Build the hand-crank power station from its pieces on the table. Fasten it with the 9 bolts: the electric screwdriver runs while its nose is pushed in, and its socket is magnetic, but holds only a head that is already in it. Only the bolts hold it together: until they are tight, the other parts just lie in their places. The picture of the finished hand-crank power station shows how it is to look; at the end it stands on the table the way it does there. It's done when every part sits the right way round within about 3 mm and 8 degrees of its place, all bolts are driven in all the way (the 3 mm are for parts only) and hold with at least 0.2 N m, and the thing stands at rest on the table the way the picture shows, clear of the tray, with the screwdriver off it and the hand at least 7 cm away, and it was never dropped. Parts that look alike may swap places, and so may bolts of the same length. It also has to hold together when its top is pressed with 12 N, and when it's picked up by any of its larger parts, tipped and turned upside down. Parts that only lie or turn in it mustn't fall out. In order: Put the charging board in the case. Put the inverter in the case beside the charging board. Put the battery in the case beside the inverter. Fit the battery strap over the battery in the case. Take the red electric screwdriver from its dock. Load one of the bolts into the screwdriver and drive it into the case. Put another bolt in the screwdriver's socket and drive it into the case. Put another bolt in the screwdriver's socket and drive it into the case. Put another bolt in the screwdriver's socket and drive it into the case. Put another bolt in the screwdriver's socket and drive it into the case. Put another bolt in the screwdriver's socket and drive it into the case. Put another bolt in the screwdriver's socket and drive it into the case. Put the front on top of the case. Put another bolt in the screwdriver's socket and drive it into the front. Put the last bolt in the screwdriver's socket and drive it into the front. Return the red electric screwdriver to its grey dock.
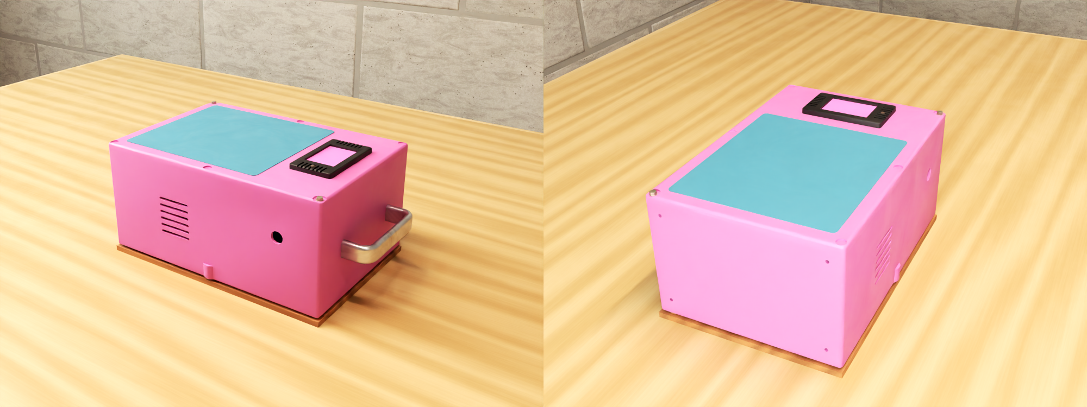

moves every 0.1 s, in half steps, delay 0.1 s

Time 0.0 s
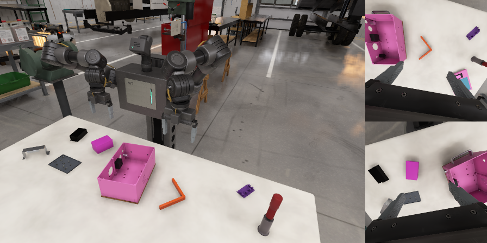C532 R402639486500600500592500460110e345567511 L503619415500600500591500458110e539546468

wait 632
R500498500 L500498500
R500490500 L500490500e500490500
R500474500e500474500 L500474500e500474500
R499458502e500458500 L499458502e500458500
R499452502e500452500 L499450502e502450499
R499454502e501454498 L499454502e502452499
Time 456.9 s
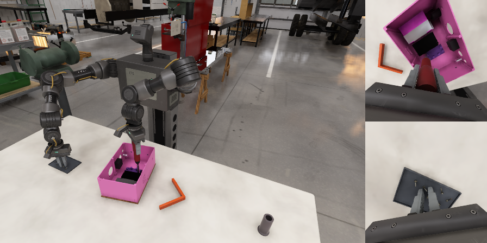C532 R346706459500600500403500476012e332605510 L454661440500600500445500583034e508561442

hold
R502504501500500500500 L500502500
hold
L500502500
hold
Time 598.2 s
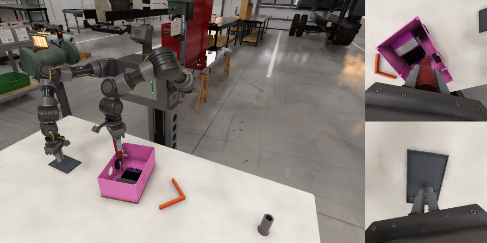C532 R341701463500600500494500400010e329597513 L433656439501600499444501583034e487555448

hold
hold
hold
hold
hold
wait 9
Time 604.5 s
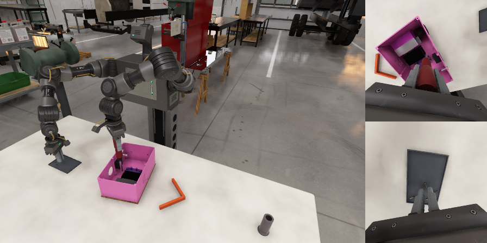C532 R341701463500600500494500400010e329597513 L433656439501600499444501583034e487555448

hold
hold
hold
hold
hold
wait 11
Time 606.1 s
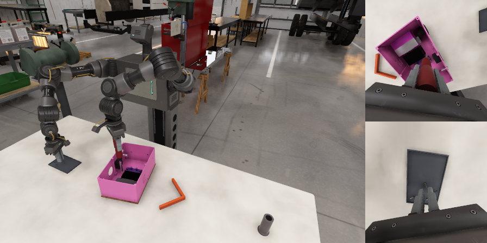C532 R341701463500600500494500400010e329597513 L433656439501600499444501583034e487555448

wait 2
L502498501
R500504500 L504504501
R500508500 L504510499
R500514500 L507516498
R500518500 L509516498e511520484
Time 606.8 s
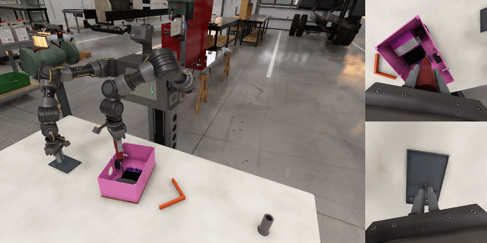C532 R341702463500600500494500400010e329598513 L433658439501600499444501583034e487556448

R500518500 L506514500
R500514500 L504512501e506520487
R499510502 L502506501
R499508502 L502502501
R499506502 L499500502
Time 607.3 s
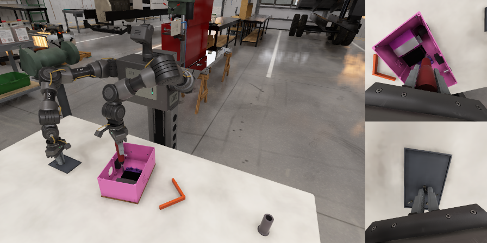C532 R341706463500600500494500400010e329601512 L435661439501600499444501583034e488561445

R500504500 L499502502
hold
R500502500500500500490
L499498502
L499500502
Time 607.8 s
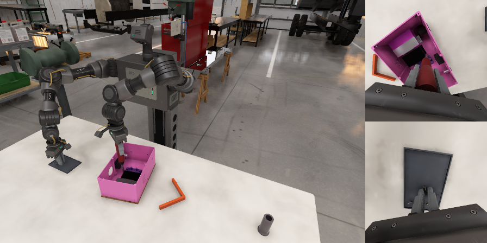C532 R341706463500600500494500400010e329601512 L434662439501600499444501583034e488561445

hold
L500502500
hold
L500504500
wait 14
L500502500
L500500500
L500498500
L500496500
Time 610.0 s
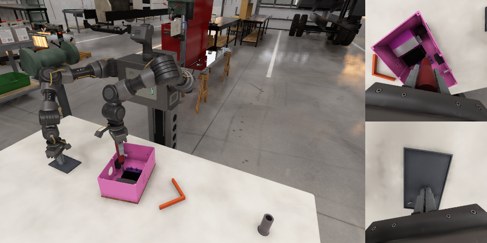C532 R341706463500600500494500400002e329601512 L434662439501600499444501583034e488561445

hold
L499494502
hold
L500498500
hold
L501502498
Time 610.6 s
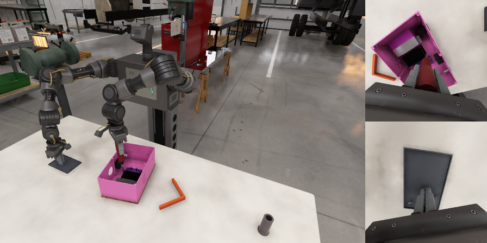C532 R341706463500600500494500400002e329601512 L434661439501600499444501583034e488561445

hold
L500500500
L499500502
hold
L500500500
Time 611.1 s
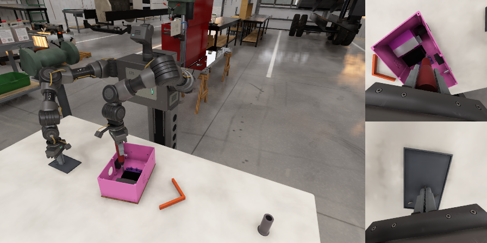C532 R341706463500600500494500400002e329601512 L434662439501600499444502583034e488561444

L500500500
L500500500
L498500499
hold
L500498500
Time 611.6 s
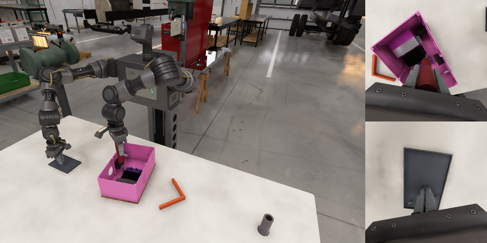C532 R341706463500600500494500400002e329601512 L434663439501600499444501583034e488562444

hold
hold
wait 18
R500498500
R500492500 L498500499
R500480500 L498502501
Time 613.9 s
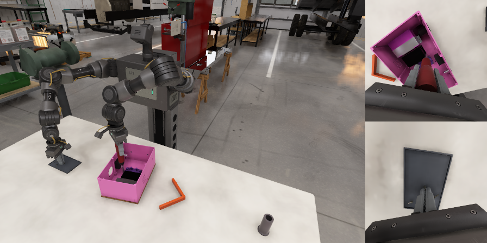C532 R341706463500600500494500400002e329601512 L434663439501600499444501583034e488562444

R502470501 L499502502
R508462502499502496500
R518458501495504488500 L499500502
R537462500491508475500 L500500500
R557468497485510463500 L500500500
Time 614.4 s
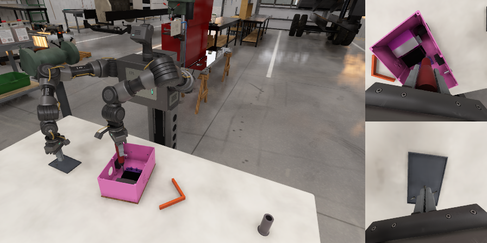C532 R343699463504600498492498400002e327596515 L434663439502600499444501583034e487562444

R573472498480514453500 L500500500
R584474498478516444500
R588474498479514440500 L500502500
R588474496480514438500
R590472496480514436500
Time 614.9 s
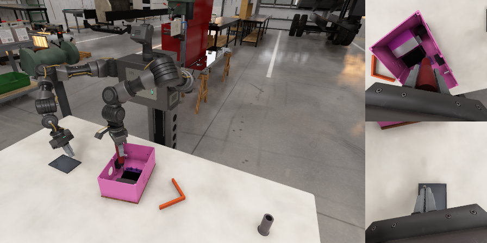C532 R362691462542588480478489403002e314603530 L434664439502600499444502583034e487563444

R588470498481514433500
R585466499483512433500
R583464500483510435500
R579464499486508440500
R573466498487506442500
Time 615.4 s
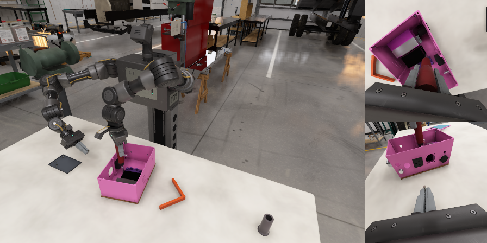C532 R384683462579549463461492408002e309624544 L434664439501600499444501583034e488563444

R557472497490504456500
R537482500494504469500
R521488500497502482500e508520502
R508492500
R501496498
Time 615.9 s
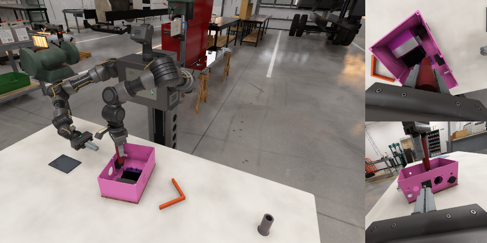C532 R397677461589516457456500410002e312638547 L434664439501600499444501583034e488563444

R498500499
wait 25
L500502500
L500504500
hold
L502506501
L502508501
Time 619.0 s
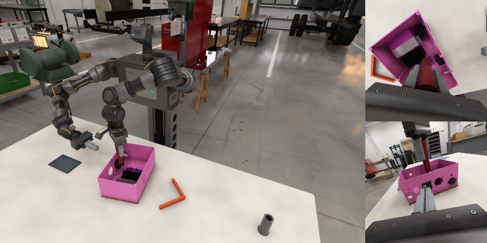C532 R397676461589516457456499410002e312638547 L434664439501600499444501583034e487563444

hold
L502508501
hold
hold
hold
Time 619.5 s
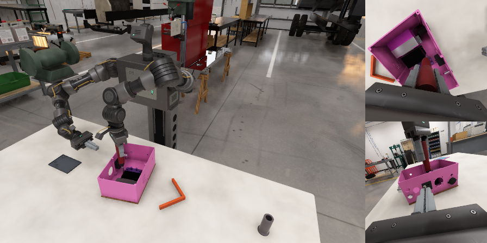C532 R397676461589516457456499410002e312638547 L434665439501600499444502583034e488563444

L499506502
hold
hold
hold
L500508500
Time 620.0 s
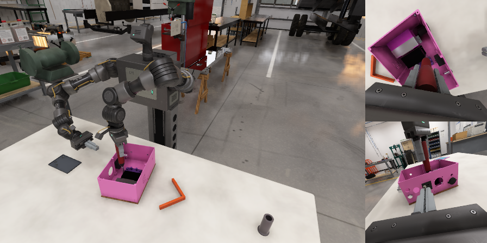C532 R397676461589516457456499410002e312638547 L434665439501600499444502583034e487563444

hold
hold
hold
hold
hold
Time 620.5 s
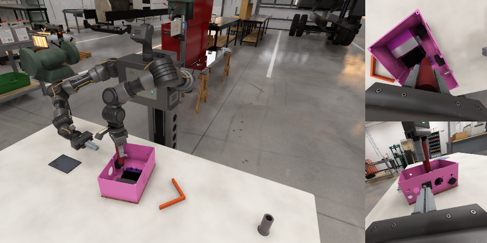C532 R397676461589516457456499410002e312638547 L434665439502600499444502583034e487563444

hold
hold
hold
hold
hold
